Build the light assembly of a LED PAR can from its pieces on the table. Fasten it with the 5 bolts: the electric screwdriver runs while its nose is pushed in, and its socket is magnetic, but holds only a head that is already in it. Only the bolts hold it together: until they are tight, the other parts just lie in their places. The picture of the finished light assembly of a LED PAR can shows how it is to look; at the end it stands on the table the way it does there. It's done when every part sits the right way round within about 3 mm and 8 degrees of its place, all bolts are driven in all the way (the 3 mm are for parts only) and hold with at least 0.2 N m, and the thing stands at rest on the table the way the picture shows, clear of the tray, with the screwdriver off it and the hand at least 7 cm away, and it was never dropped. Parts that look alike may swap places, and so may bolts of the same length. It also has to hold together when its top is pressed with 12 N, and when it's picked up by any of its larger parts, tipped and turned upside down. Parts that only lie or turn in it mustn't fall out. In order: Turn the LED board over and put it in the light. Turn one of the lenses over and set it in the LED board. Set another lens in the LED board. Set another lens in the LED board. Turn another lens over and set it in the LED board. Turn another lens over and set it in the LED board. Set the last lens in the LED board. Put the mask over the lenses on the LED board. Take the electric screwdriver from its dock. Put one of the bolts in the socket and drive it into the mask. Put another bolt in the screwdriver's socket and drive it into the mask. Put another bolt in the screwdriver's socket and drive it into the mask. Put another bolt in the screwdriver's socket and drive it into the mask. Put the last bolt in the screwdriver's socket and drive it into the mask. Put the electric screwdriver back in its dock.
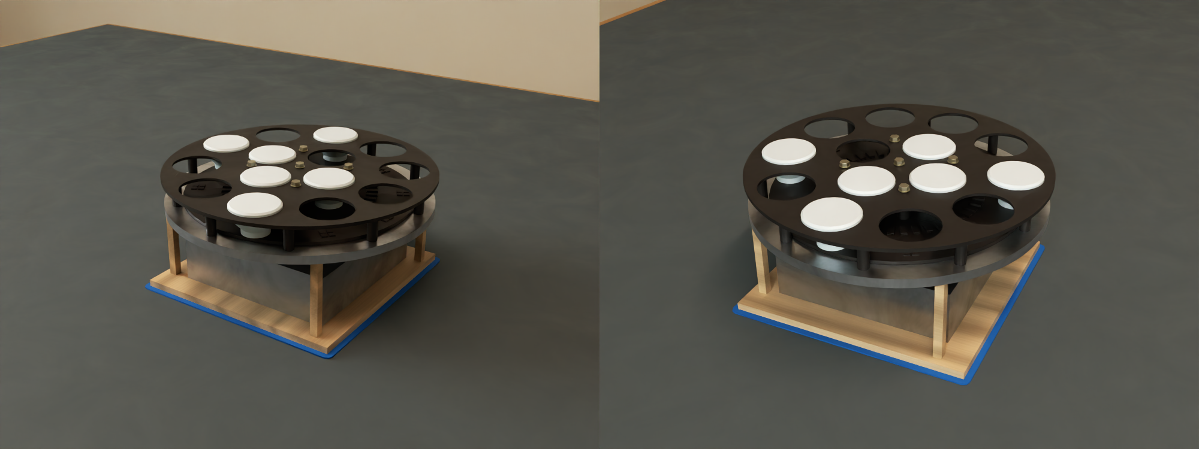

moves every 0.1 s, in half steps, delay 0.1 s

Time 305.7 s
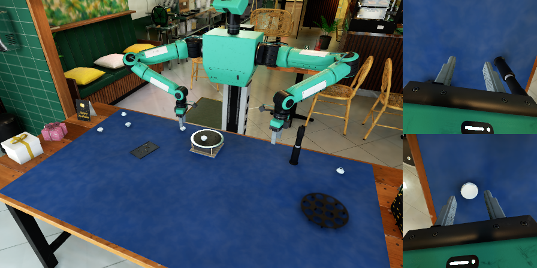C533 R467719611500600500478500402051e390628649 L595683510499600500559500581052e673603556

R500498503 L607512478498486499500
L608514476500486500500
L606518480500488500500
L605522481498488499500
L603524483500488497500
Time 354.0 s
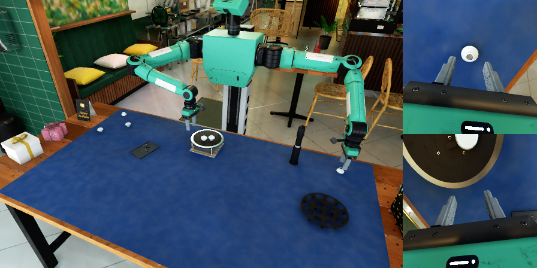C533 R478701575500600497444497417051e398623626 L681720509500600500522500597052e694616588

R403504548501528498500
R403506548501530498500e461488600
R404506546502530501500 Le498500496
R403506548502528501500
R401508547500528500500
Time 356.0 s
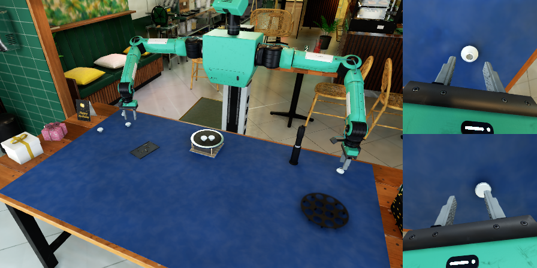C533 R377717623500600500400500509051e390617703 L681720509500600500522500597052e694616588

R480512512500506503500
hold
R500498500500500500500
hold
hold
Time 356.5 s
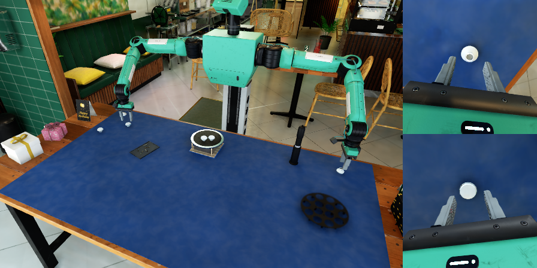C533 R373719625500600500401500513051e390617703 L681720509500600500522500597052e694616588

hold
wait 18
R502500501
R502506501
R503514502
R505524504e495500483
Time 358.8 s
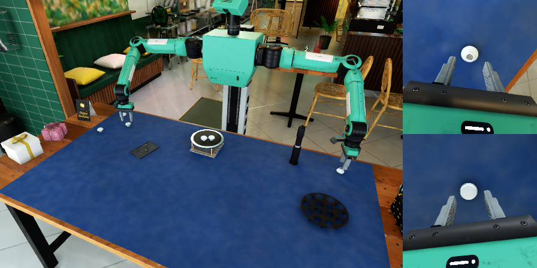C533 R373721624500600500401500513051e390617702 L681720509500600500522500597052e694616588

R506530502500502500500 Le500500497
R504528501e495504483
R504522501
R500510500
R500508503
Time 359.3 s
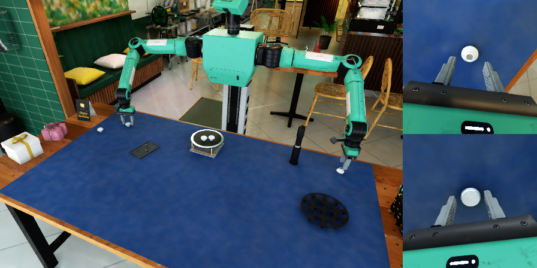C533 R374727624500600500401500514051e389618699 L681720509500600500522500597052e693615587

hold
hold
R500498500500500500460
R500498500500500500460
R500498500500500500460
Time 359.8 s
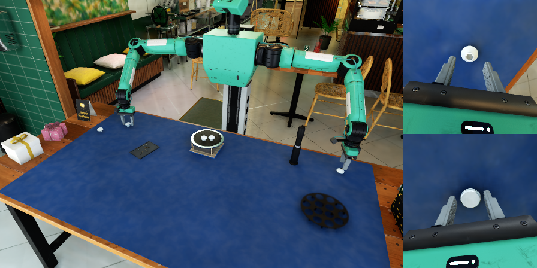C533 R374727624500600500401500514036e389618699 L681720509500600500522500597052e694615587

R500500503500500500490
R500500503500500500490
R500500503500500500490
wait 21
R502494501
R503486500
R515470494
R532454489
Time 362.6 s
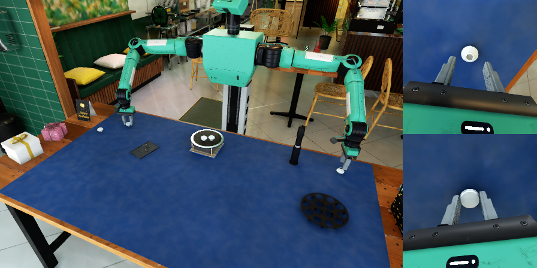C533 R375726624500600500401500514035e389618700 L681720509500600500522500597052e694615587

R551446482
R570446474
R582454468
R587462467
R593466464
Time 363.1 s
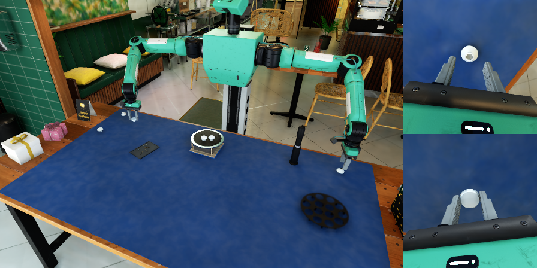C533 R391713618499600500401499514035e389617700 L681720509500600500522500597052e693615587

R596470464e490500461
R596472464 Le500506500
R595474461e488502442
R598476461 Le500508503
R597476462e490498423
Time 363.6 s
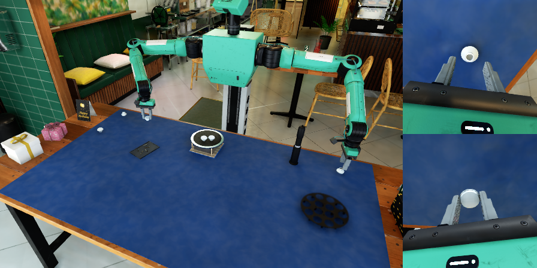C533 R416705607499600500401499514035e387618687 L681720509500600500522500597052e694615587

R600482465
R598482463
R600486462e501510399
R595486461
R595486461
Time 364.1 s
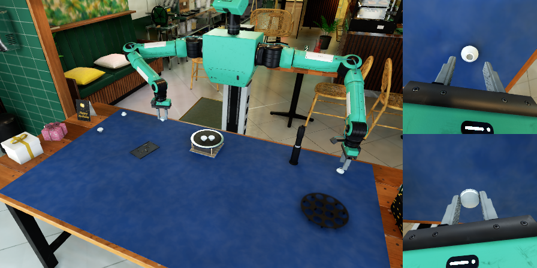C533 R443701597499600500401499514035e386620662 L681720509500600500522500597052e694616588

R597486462
R598490463e528510384
R598492463 Le497496495
R598490463e545512390
R597490462
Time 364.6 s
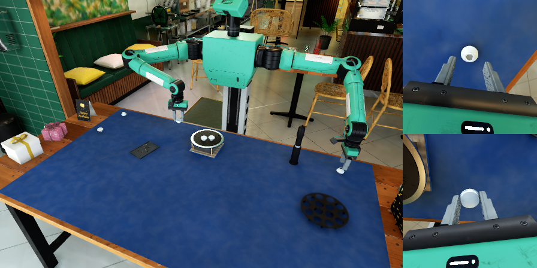C533 R469698586499600501401499514035e395622633 L681720509500600500522500597052e694615588

R596500466
R598500463e565516399
R598506463
R597510465
R590518467
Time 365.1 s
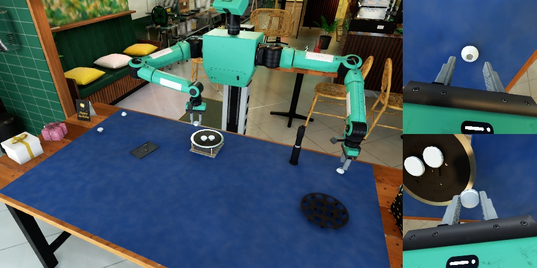C533 R495699576499600501401499514035e412628607 L681720509500600500522500597052e694615588

R582524468
R560524476
R538520487e538512469
R518512494 Le498504496
hold
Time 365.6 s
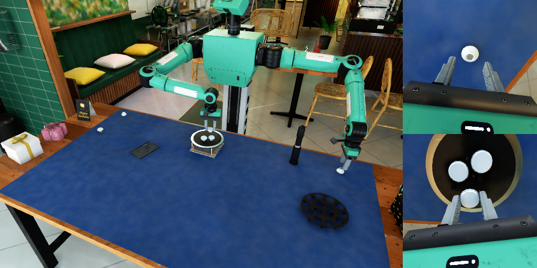C533 R512705570499600500401499514035e425633596 L681720509500600500522500597052e694616588

R499498502500500500500
hold
hold
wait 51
R498500503499500502500
R498506503
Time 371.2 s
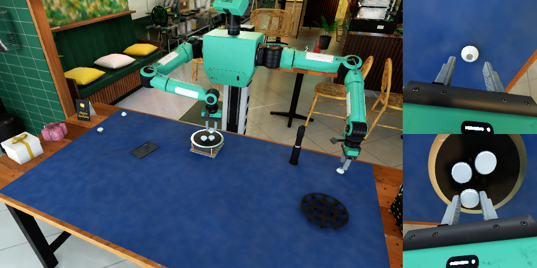C533 R512705569499600500401499514035e425632596 L681720509500600500522500597052e694615588

R498512503498500503500
R496518505496500505500
R496518505496500505500
R498516503
R498512503
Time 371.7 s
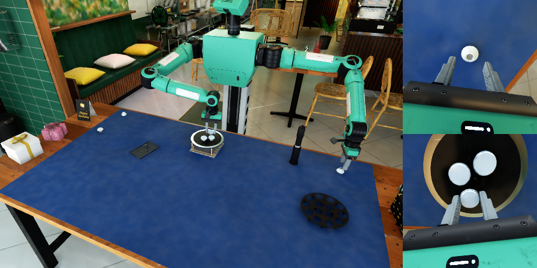C533 R512709570496600498401496514035e426634596 L681720509500600500522500597052e694615588

R498508503
hold
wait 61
R499500502500502500500
R499498502500506500500
R499498502499514502500
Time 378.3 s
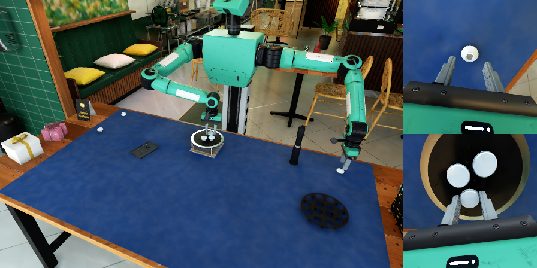C533 R511710570496600499401496515035e426635596 L681720509500600500522500597052e694615588

R499500502499522502500
R500498503500524500500
R499498502500526500500
R499498502500522500500
R499498502500514500500
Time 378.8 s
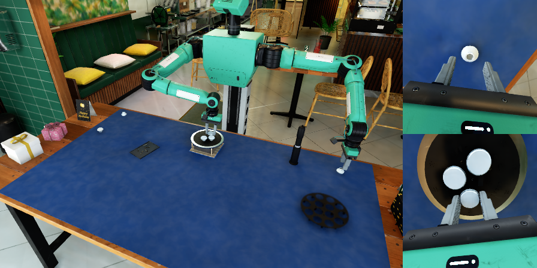C533 R511710570495600499406496534035e427637597 L681720509500600500522500597052e694615588

R500500503500508500500
hold
hold
R499498502
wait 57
R500500503500504500500
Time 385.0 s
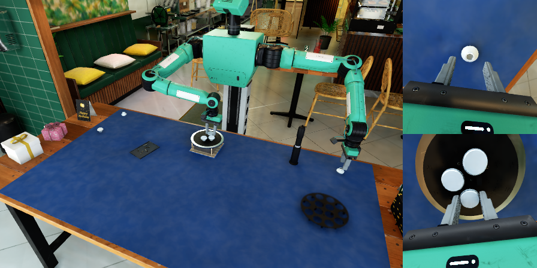C533 R511710569495600500408496539035e427637597 L681720509500600500522500597052e694615588

R500500503500512500500
R499500504500518500500
R498500503500524500500
R499500502500526500500
R499500502500524500500
